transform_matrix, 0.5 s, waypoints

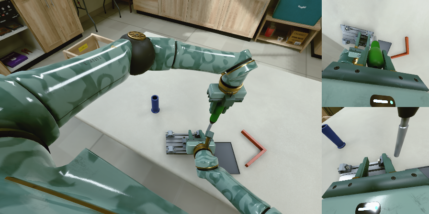R 488 78 61, 77 44 -46, 50 -86 1, 39. L 523 32 230, 0 0 -100, 50 -86 0, 36. Base. Camera 98 38 718, 53 31 -79, 50 -87 0
right matrix: 0.398 0.503 0.767 0.488 0.238 -0.864 0.443 0.078 0.886 0.006 -0.464 0.061; gripper: 0.039
left matrix: 0.864 0.503 0.002 0.523 0.503 -0.864 0.002 0.032 0.002 -0.001 -1.000 0.230; gripper: 0.036
base: 0.000 0.000 0.000

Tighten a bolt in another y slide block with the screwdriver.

right matrix: 0.406 0.502 0.764 0.487 0.238 -0.865 0.442 0.077 0.882 0.002 -0.470 0.058
left matrix: 0.864 0.504 0.001 0.523 0.504 -0.864 0.002 0.032 0.002 -0.001 -1.000 0.231; gripper: 0.026
